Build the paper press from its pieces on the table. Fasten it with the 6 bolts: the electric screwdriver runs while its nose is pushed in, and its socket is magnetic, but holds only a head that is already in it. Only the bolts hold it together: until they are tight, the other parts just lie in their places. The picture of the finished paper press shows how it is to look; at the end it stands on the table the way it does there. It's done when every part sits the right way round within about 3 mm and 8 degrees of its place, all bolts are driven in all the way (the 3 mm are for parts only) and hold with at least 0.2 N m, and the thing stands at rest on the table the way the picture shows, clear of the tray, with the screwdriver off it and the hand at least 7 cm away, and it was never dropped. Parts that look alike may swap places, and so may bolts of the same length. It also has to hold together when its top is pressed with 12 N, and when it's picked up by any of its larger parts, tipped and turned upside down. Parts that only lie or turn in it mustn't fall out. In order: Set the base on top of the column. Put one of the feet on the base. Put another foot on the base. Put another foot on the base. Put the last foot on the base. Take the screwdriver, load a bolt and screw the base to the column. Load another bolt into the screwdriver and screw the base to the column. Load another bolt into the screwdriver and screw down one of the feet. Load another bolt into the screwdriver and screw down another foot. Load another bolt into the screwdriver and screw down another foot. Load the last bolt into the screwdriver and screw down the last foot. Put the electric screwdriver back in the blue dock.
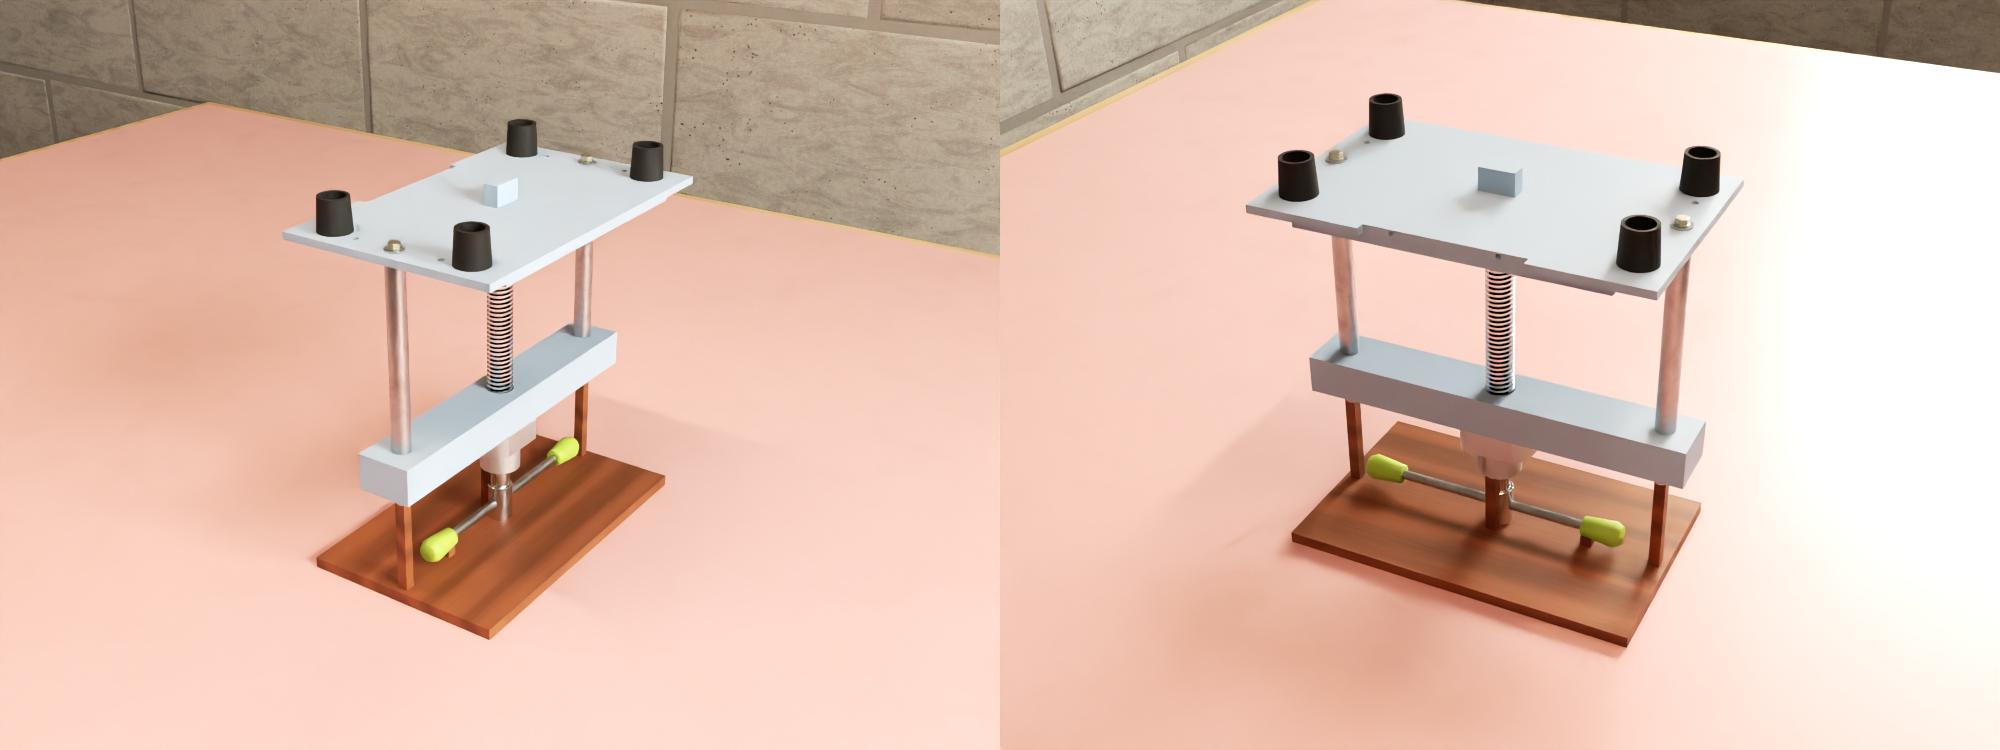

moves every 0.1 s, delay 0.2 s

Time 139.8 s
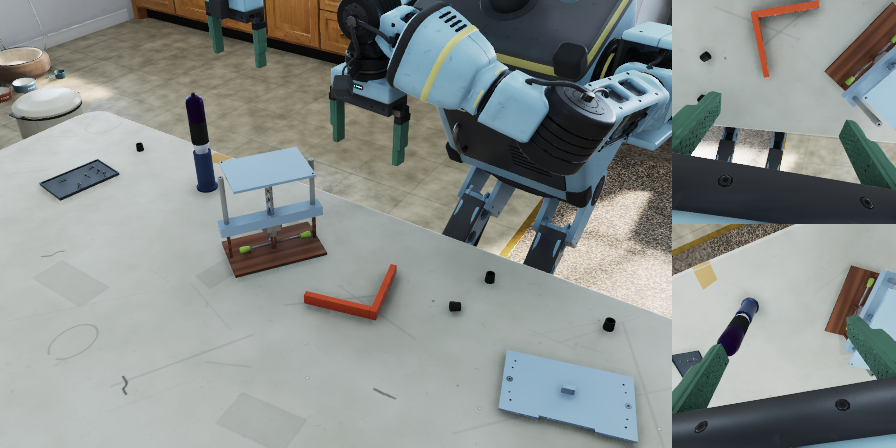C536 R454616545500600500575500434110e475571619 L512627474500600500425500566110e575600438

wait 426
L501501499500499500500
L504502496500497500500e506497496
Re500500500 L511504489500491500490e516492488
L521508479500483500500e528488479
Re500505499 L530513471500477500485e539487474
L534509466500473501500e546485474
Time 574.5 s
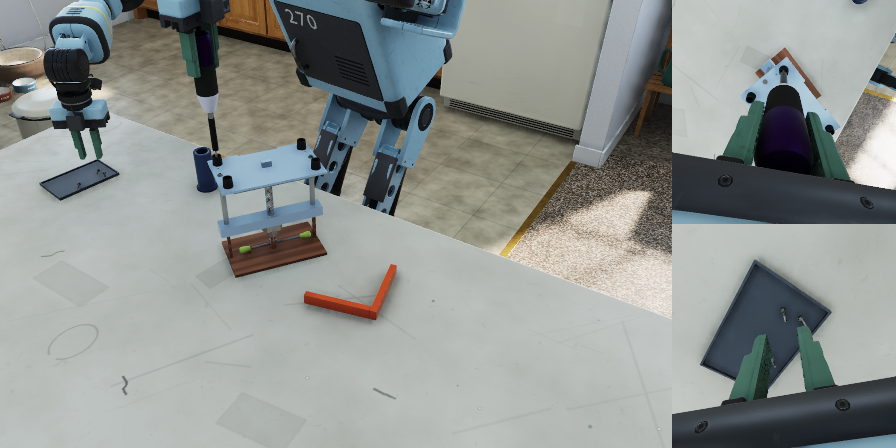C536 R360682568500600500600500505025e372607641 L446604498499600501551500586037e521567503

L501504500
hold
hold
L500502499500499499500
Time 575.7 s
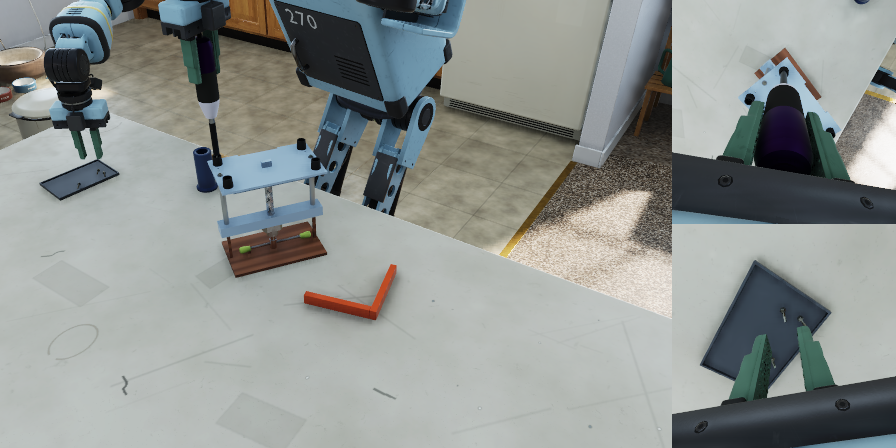C536 R360682568500600500600500505025e372607641 L446606498500600501550499587037e521568503

L500500500
L500501500
L500502500
L500503500
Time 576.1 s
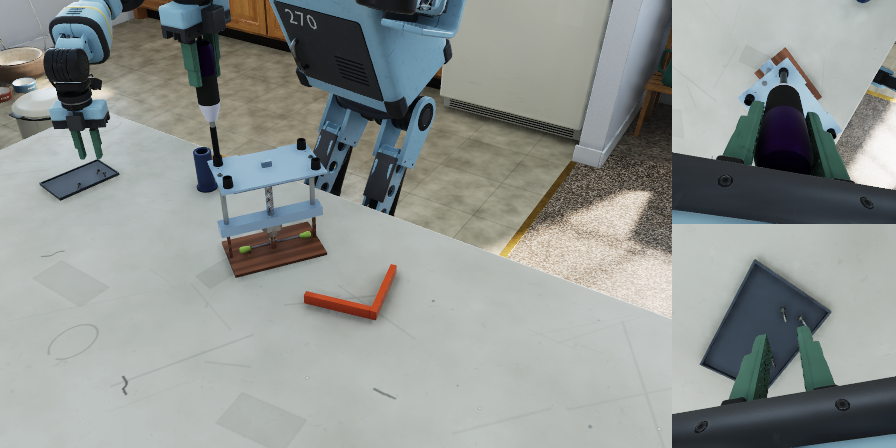C536 R360682568500600500600500505025e372607641 L446607498500600500550500587037e522569502

L500504500
hold
L500503500
L500504500
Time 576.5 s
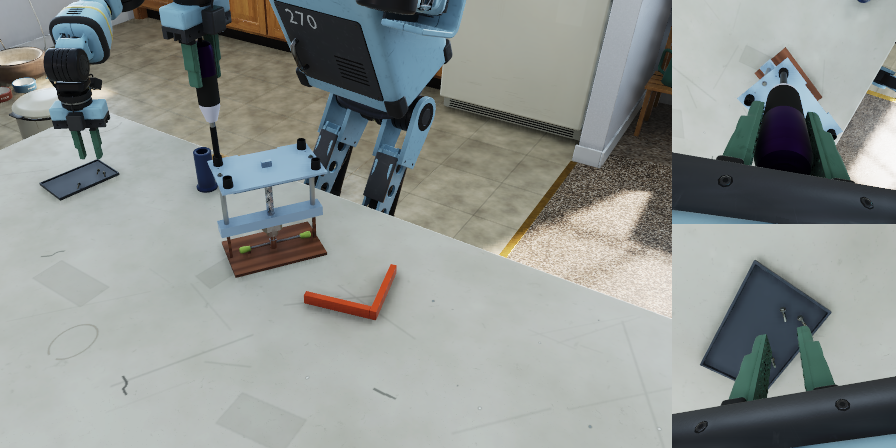C536 R360682568500600500600500505025e372607641 L446607498500600500550500587037e522569502

L499504500
hold
hold
L500504500
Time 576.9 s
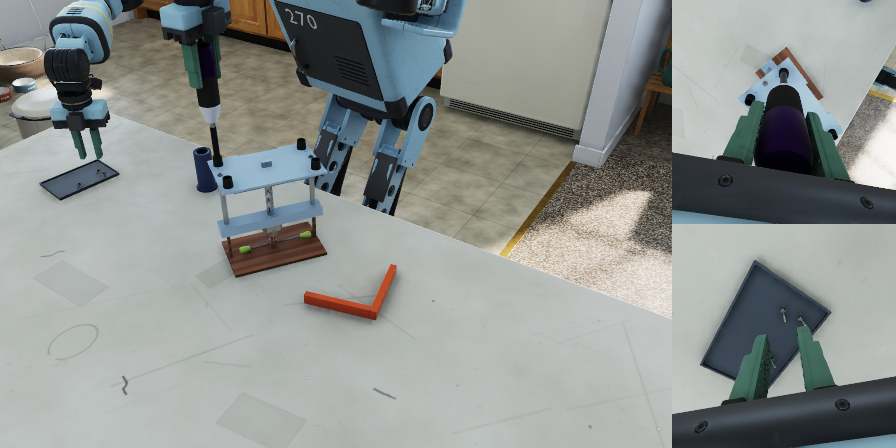C536 R360682568500600500600500505025e372607641 L446608498500600500550500587037e522569502

hold
hold
L501504500
hold
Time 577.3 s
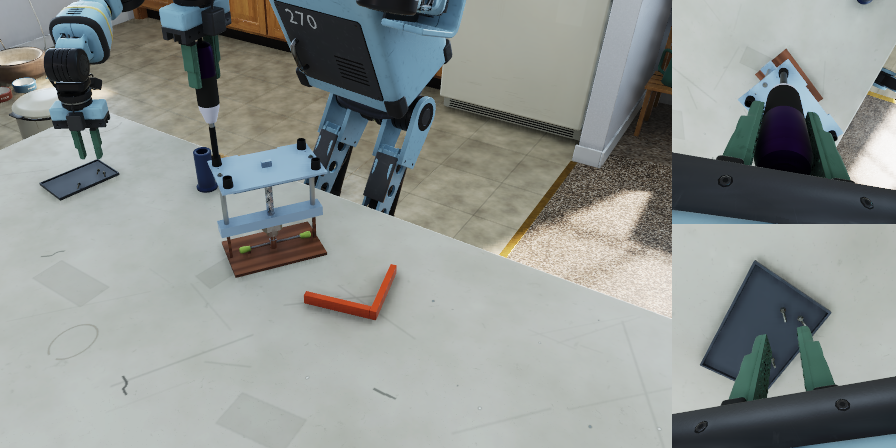C536 R360682568500600500600500505025e372607641 L446608498500600500550500587037e522569502

hold
L500504500
L500505500
hold
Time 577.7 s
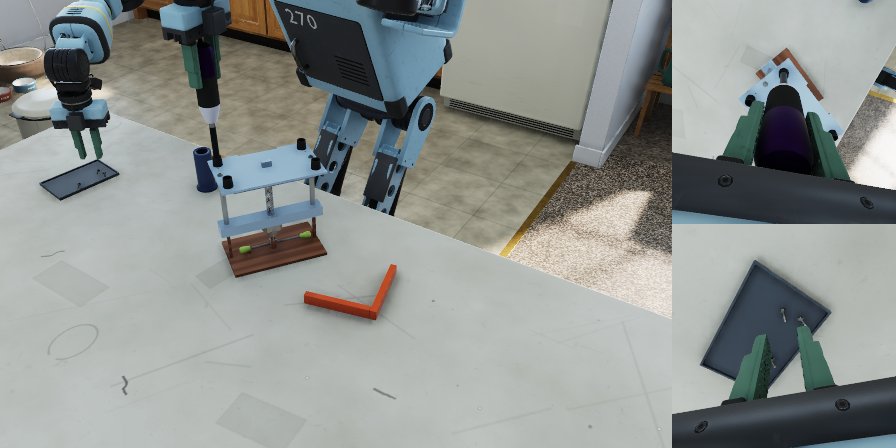C536 R360682568500600500600500505025e372607641 L446608498499600500550500586037e522569502

L500504500
hold
hold
L500505500
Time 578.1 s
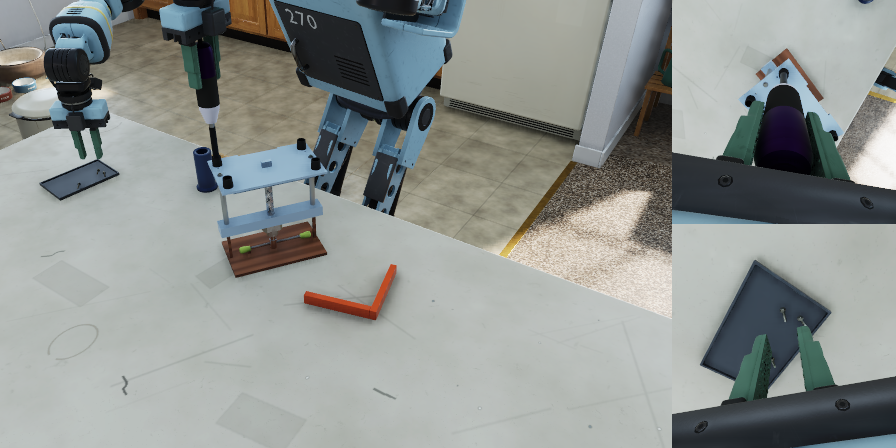C536 R360682568500600500600500505025e372607641 L446608498500600500550500587037e522569502

hold
hold
L500504500
hold
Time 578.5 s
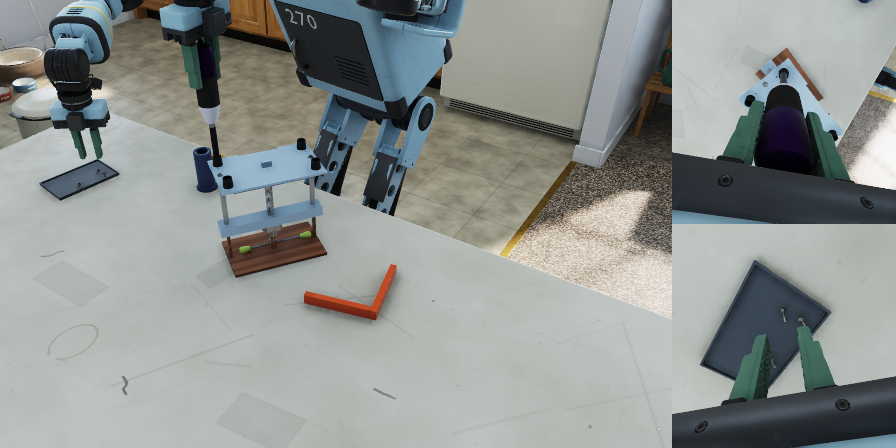C536 R360682568500600500600500505025e372607641 L446608498500600500550500587037e522569502

hold
hold
hold
L501505500
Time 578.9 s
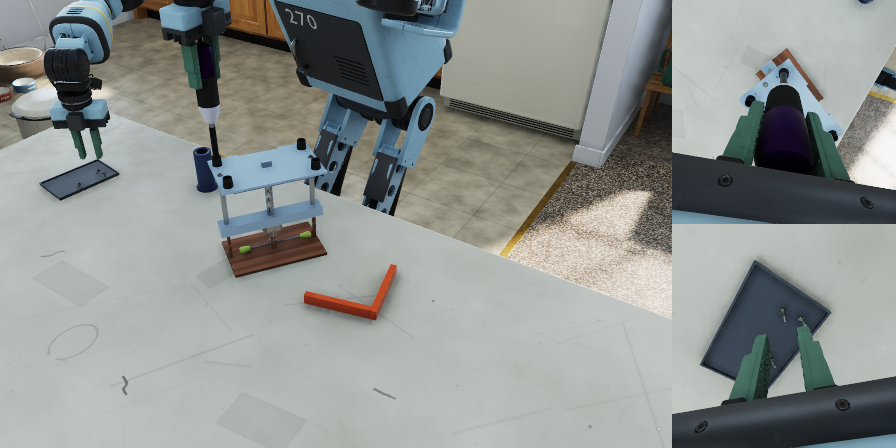C536 R360682568500600500600500505025e372607641 L446608498499600500550501587037e522569502

hold
hold
hold
hold
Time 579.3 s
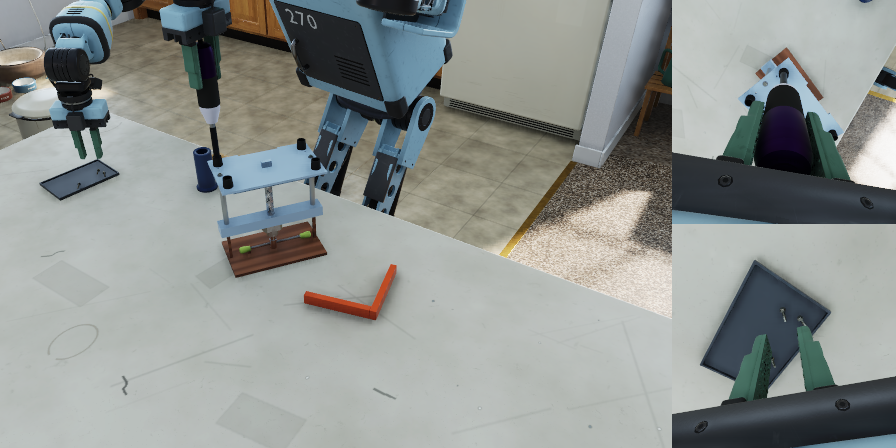C536 R360682568500600500600500505025e372607641 L446608498500600500550501587037e522569502

hold
hold
hold
hold
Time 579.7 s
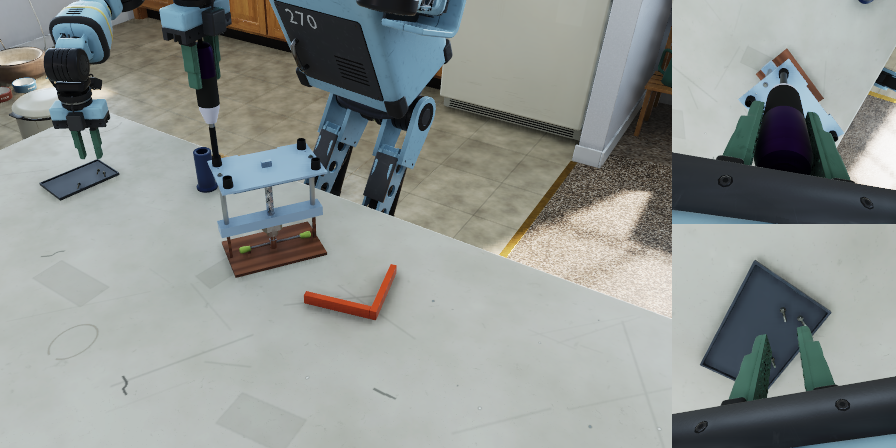C536 R360682568500600500600500505025e372607641 L446608498499600500550500586037e522569502

hold
hold
hold
hold
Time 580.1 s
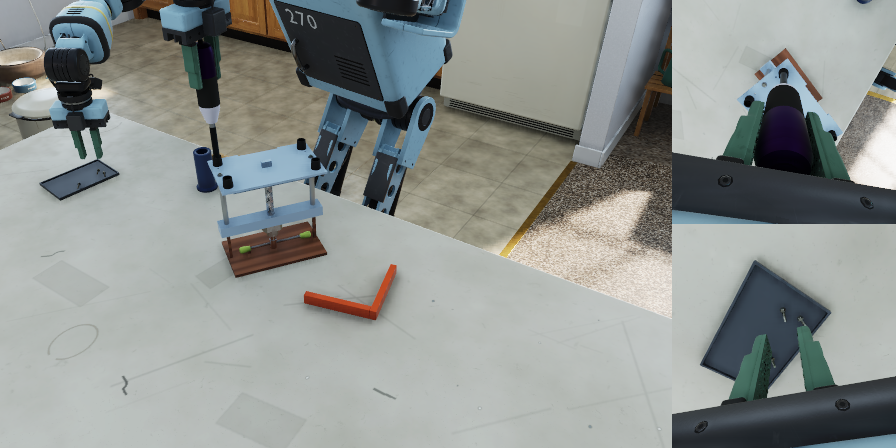C536 R360682568500600500600500505025e372607641 L446608498499600500550500587037e522570502

hold
hold
Le478569494
hold
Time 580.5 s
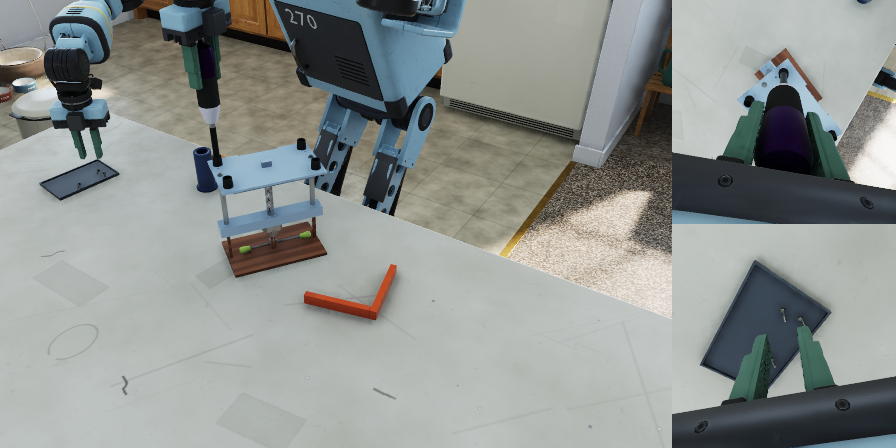C536 R360682568500600500600500505025e372607641 L446608498499600500550500587037e522570502

R500502500500501499500 L502503498
L503503496
hold
hold
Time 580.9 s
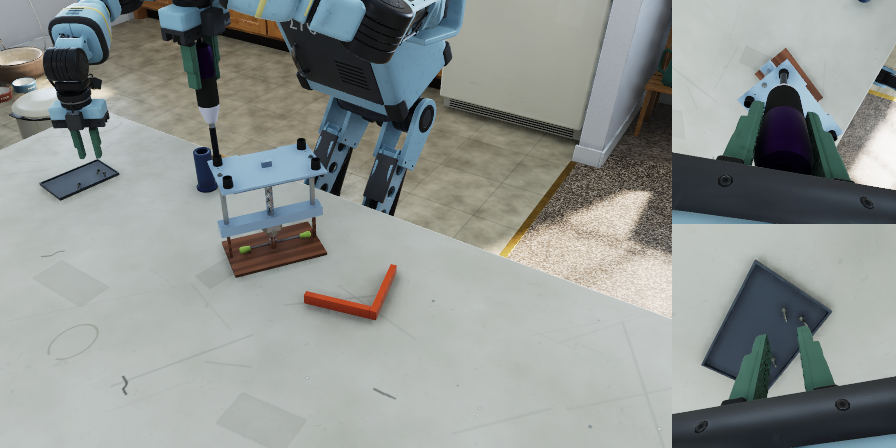C536 R360682568501600500600499504025e371608642 L446608498500600501550500586037e516587500

hold
hold
hold
hold
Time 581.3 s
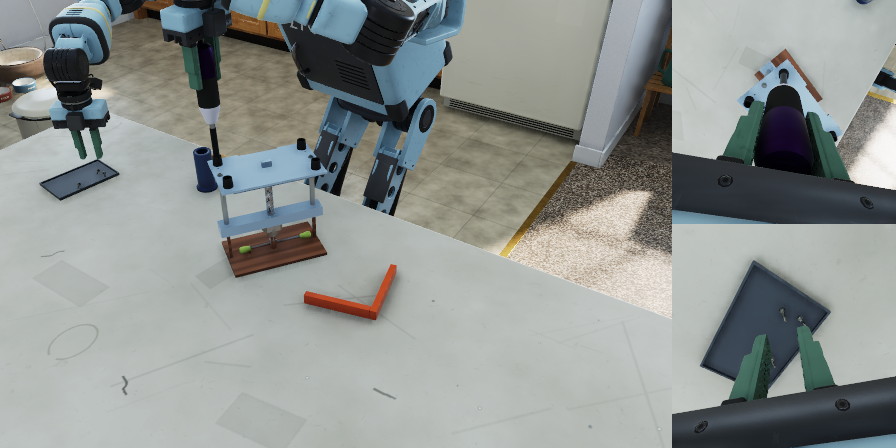C536 R360682568501600500600499504025e371608642 L446608498499600501550500586037e516587500

hold
hold
L500500500
L500496500e500494501
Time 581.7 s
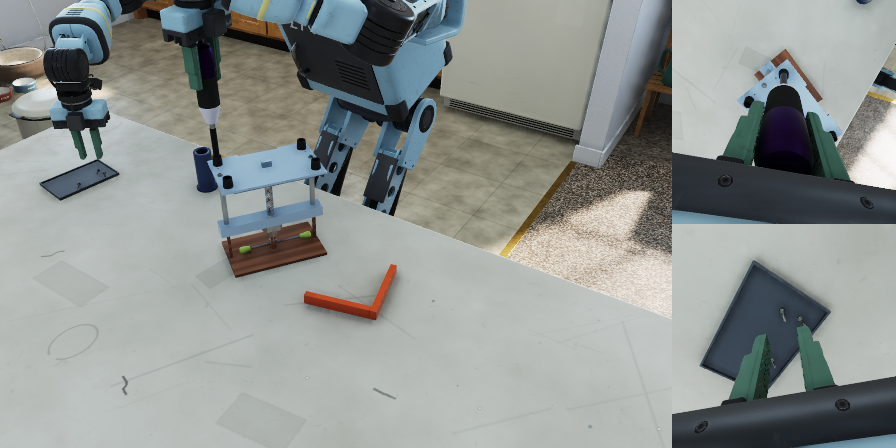C536 R360682568501600500600499504025e371608642 L446608498499600501550500586037e516587500

L500494500
L501491500e502489501
L501491500
hold
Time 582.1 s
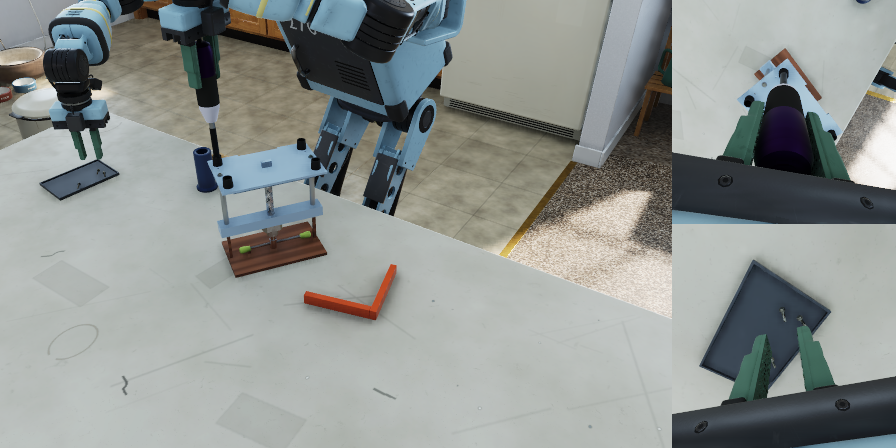C536 R360682568501600500600499505025e371609642 L446607498500600501550499586037e516584501

hold
hold
hold
L500499501
R500500500
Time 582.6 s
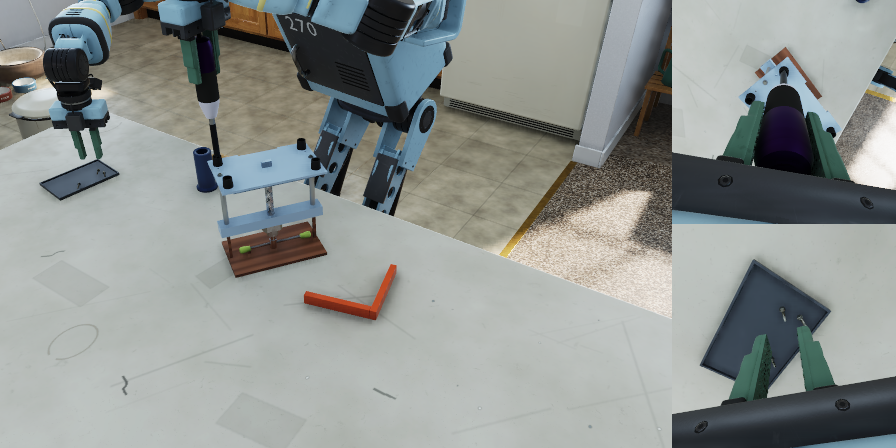C536 R360682568501600500600499504025e370609642 L446606498500600501550500586037e517583501

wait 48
L499499500
L499500500
L499501501
L500502501
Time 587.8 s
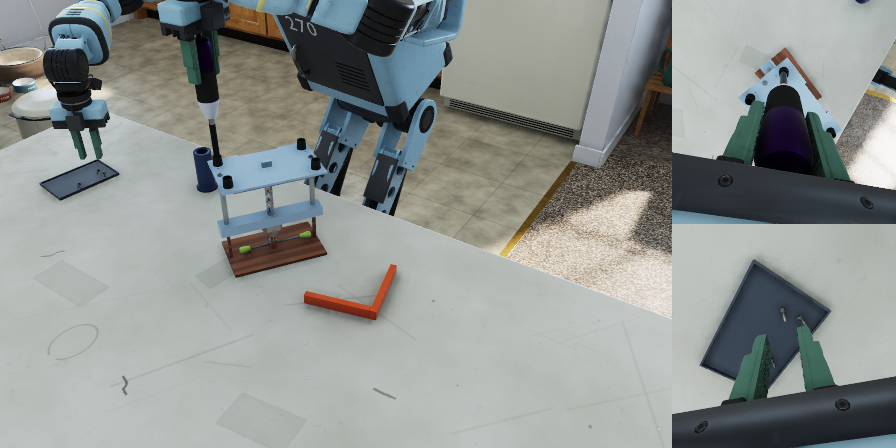C536 R360682568501600500600499504025e370609642 L446606498500600501550500586037e516583501

L500503500
L500504500
L500505500
L500505500
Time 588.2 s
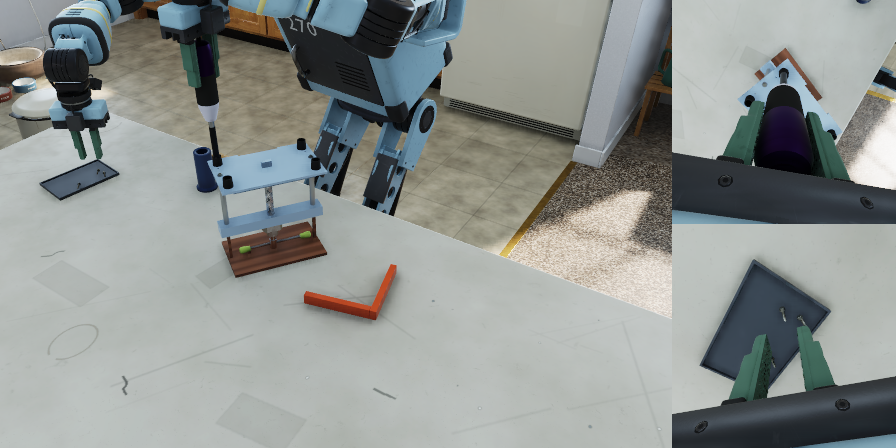C536 R360682568501600500600499504025e370609642 L446608498500600501550499586037e516584501

L500506500
hold
hold
hold
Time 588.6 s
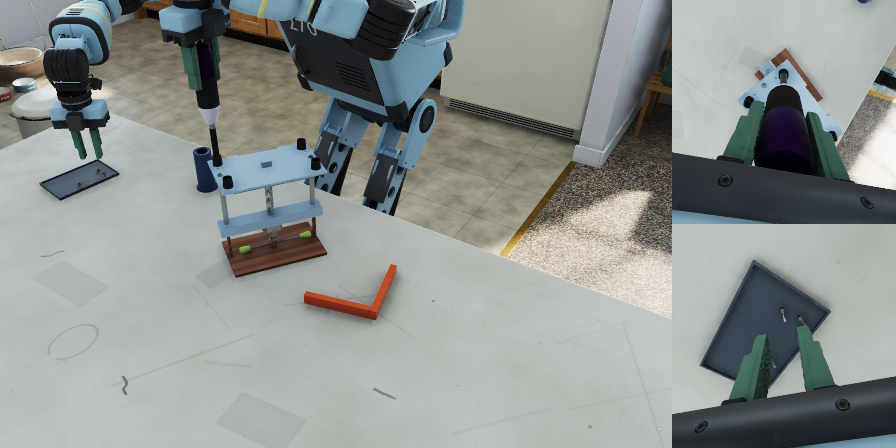C536 R360682568501600500600499504025e371609642 L446609498500600500550500586037e517585500

hold
L500504500
hold
L500505499
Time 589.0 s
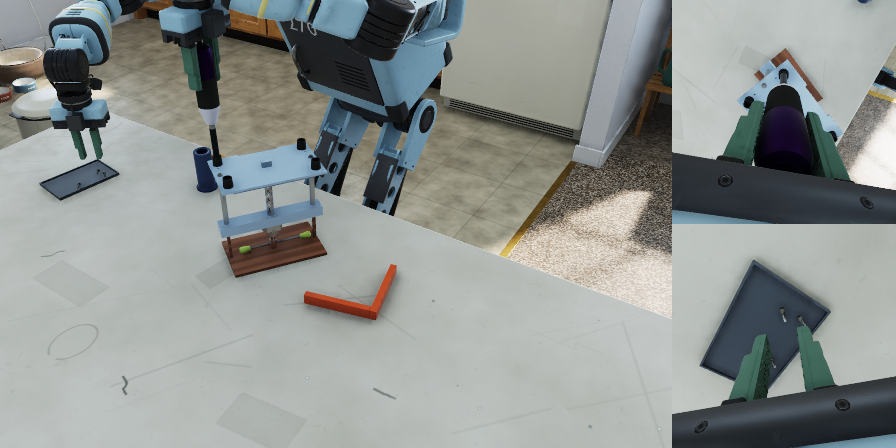C536 R360682568501600500600499504025e371609642 L446609498500600500550500586037e517585500

hold
hold
hold
hold
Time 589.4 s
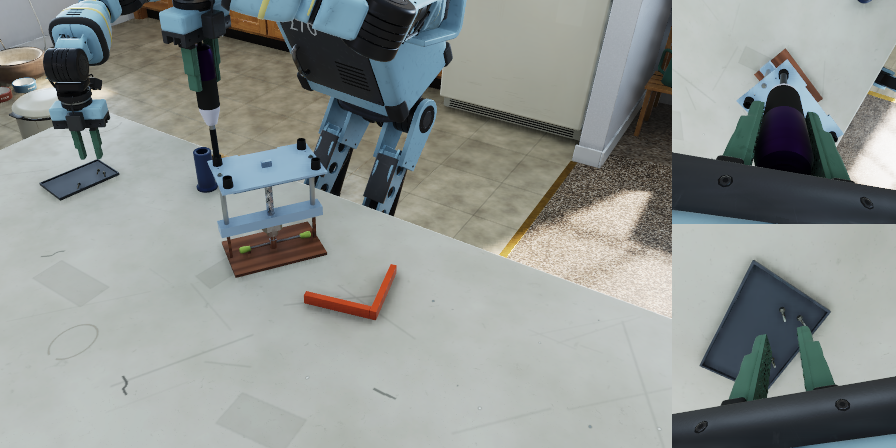C536 R360682568501600500600499505025e371609642 L446609498500600500550500586037e517585500

hold
L500505500
hold
hold
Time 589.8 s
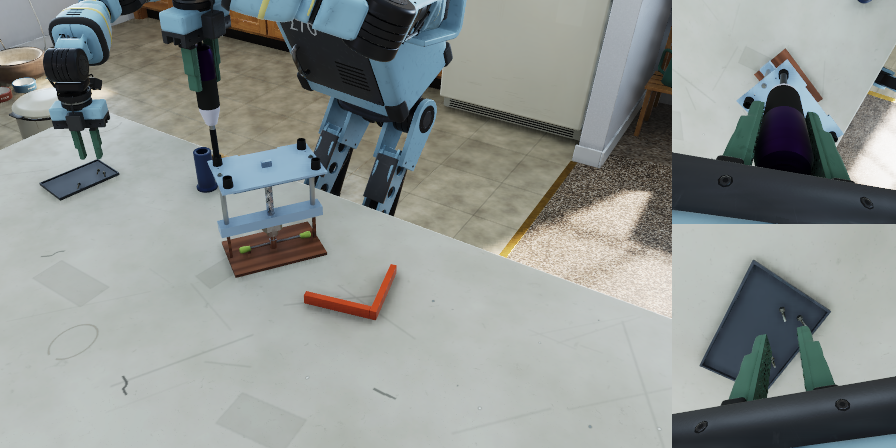C536 R360682568501600500600499505025e371609642 L446609498500600500550500586037e517585500

hold
hold
hold
hold
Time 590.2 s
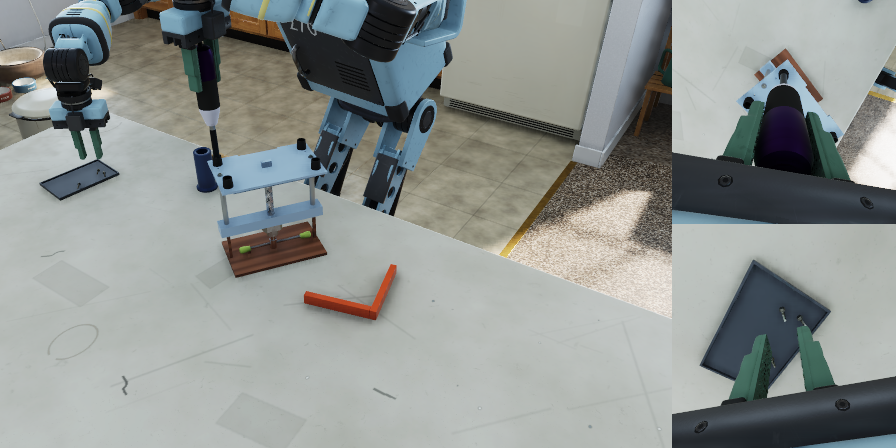C536 R360682568501600500600499504025e370609642 L446609498500600500550500586037e517585500

L500505499
hold
hold
hold
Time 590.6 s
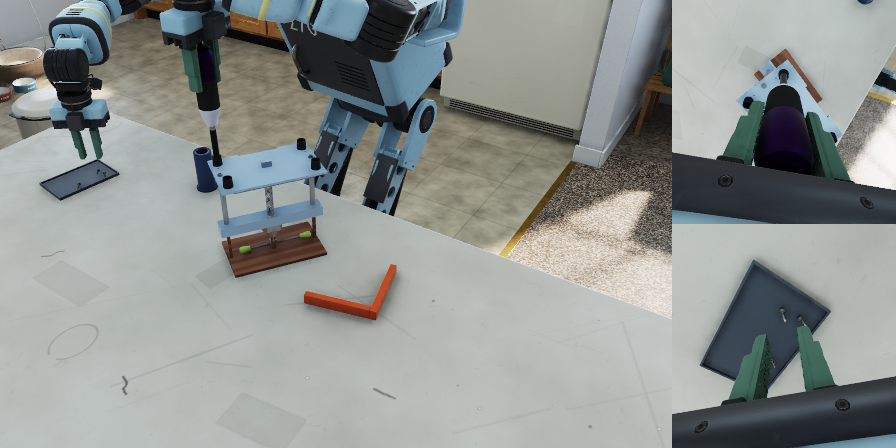C536 R360682568501600500600499504025e370609642 L446610498500600500550500587037e517585500

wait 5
L500505500
hold
hold
hold
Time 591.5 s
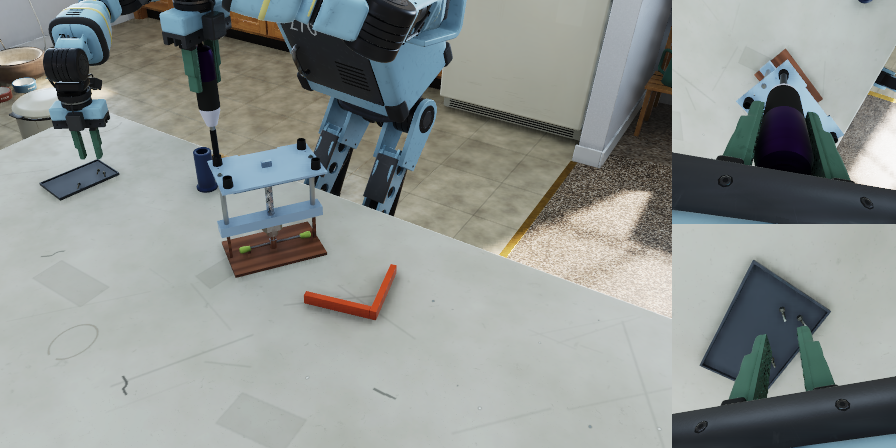C536 R360682568501600500600499504025e370609642 L446610498500600500550500586037e517585500

hold
hold
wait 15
Le496513500
hold
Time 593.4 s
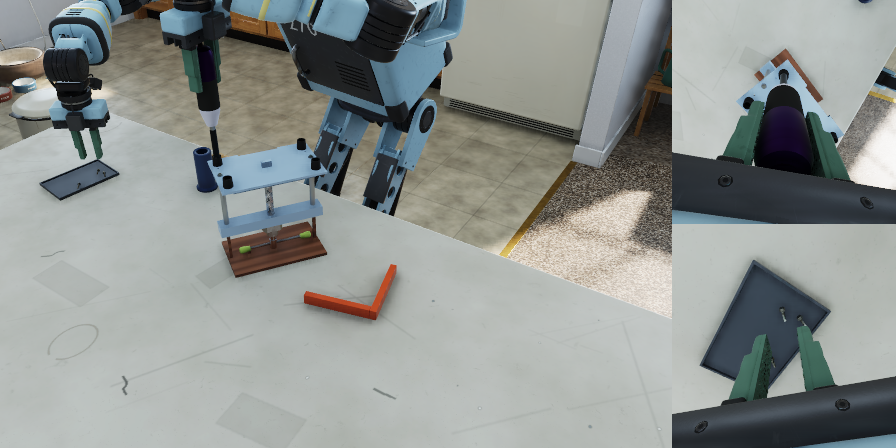C536 R360682568501600500600499504025e370609642 L446610498500600500550500586037e517585500

hold
hold
hold
hold
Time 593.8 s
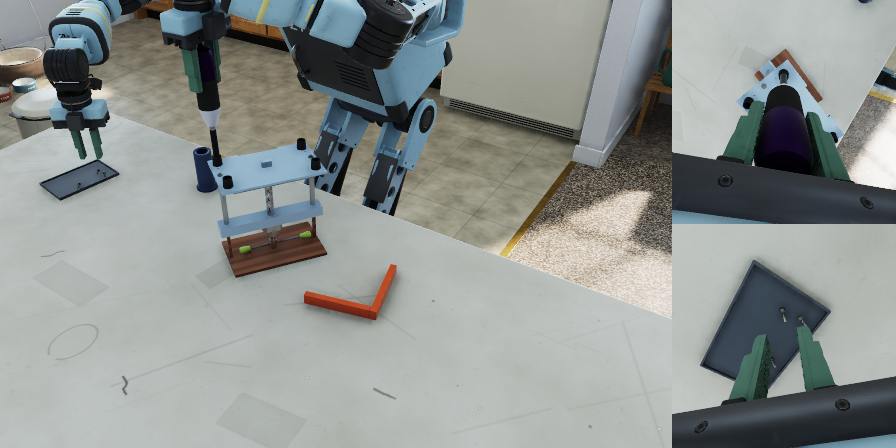C536 R360682568501600500600499504025e371609642 L446610498500600500550500586037e516588500

hold
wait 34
R500501500500500500496
R500503500 L499502500
R500506500500500500486 L499499500e501495501
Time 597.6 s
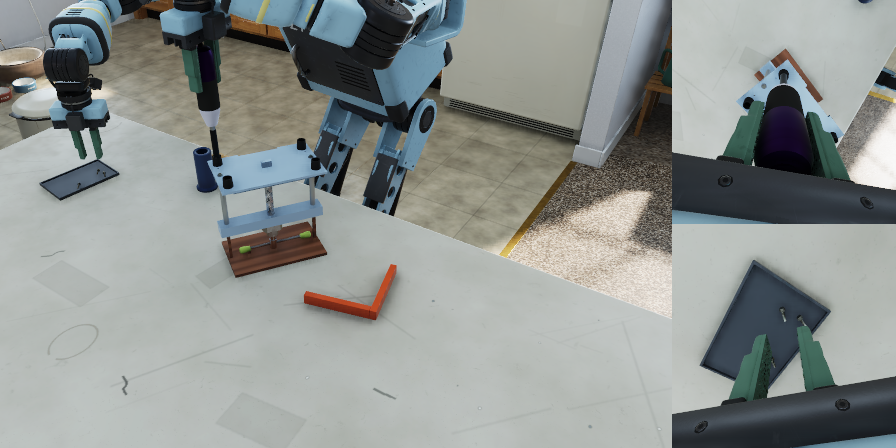C536 R360682568501600500600499504025e371609642 L446610498500600500550500586037e516588500

R501514499 L500493500e503487501
R501523499 L500486499e503482502
R502525501501501500500 L500484499e501483502
R501515500e503506497 L500486501
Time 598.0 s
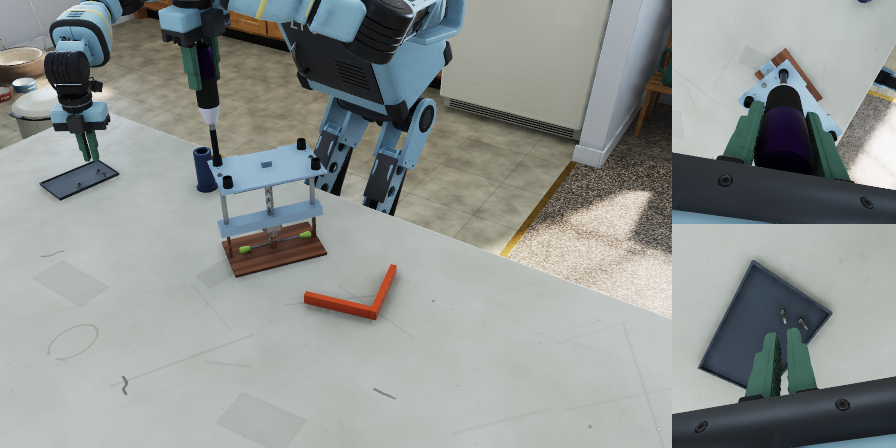C536 R360687568501600500600499505008e371612641 L446608498500600501550499586037e516583501

R501511501 L500494501
R498504498
R501510502
hold
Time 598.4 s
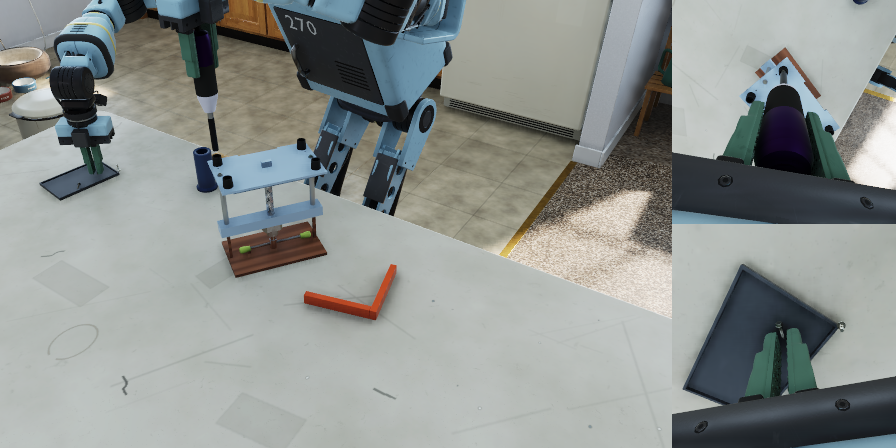C536 R360693568500600500600500504008e373614639 L446603498500600500550500586037e517579501

hold
hold
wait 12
R500502500500500500492
hold
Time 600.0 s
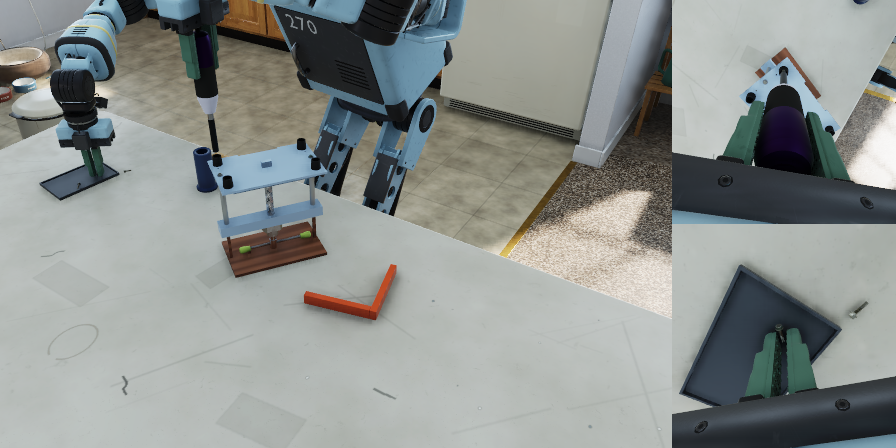C536 R360693568500600500600500504008e372614640 L446604498500600501550500586037e517579501

hold
hold
hold
hold
hold
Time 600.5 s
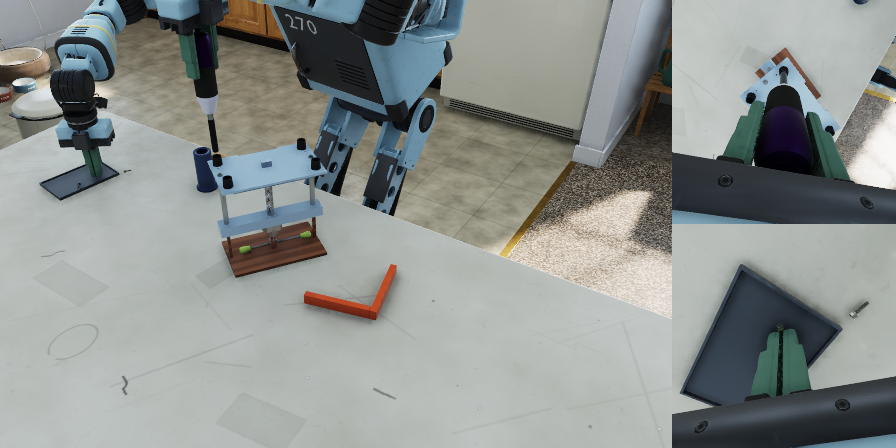C536 R360693568500600500600500504002e372614640 L446604498500600501550500586037e517579501

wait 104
R500501501 L500498502500501500500
R500499501 L501497505
R501492501501501500500 L504494516500503500500e508489500
R502484500502503500500 L508491528500505501500e514480500
R509475496505509500500e500489490 L511494538500507501500e518476501
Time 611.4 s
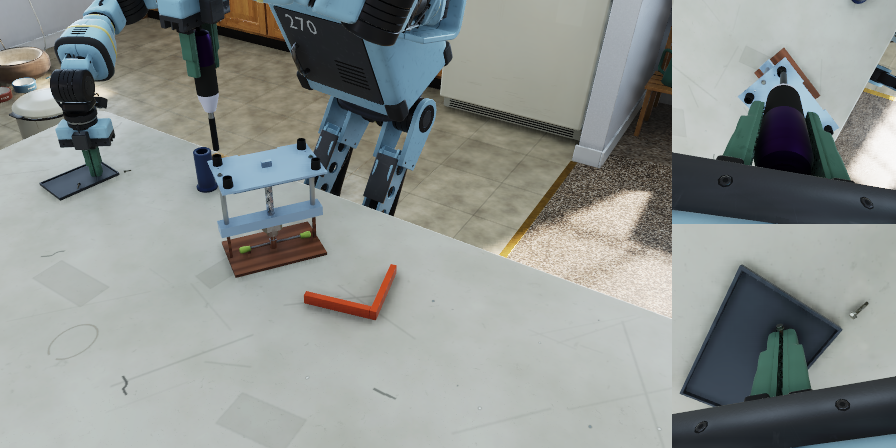C536 R360692568500600501600500503002e372613640 L446603501500600501552499585037e518577501

R517473492510515499500 L513502542501508500500e518478502
R526476487515521498500 L512512535501508500500
R532474480516525497500 L508513525501507501500e509499498
R538482479517526495500 L505513514501504500500
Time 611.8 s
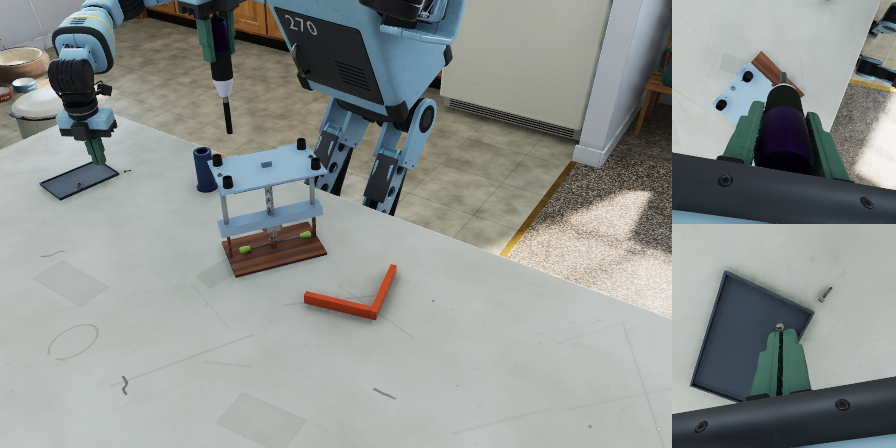C536 R367682565504599514598499482002e374609631 L451604517499600500562500579037e525570501

R540487479517526493500 L502507505
R541490480516526491500e530504458 L500502501500501500500
R542491481514527490500 L499500501
R542491481513527489500
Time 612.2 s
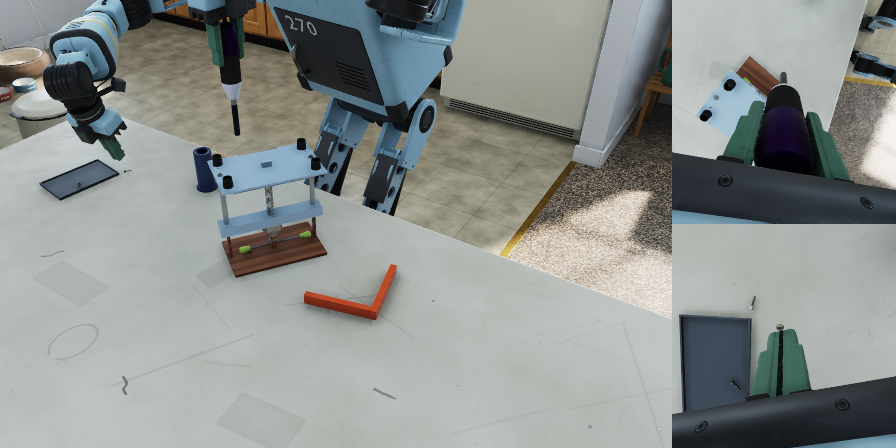C536 R384675555523591533583499445002e385610611 L453608521499600501565500576037e526571501

R543491480512526487500
R543490480511526486500 L500499500
R543492480510526485500
R543492479508526484500e507511499
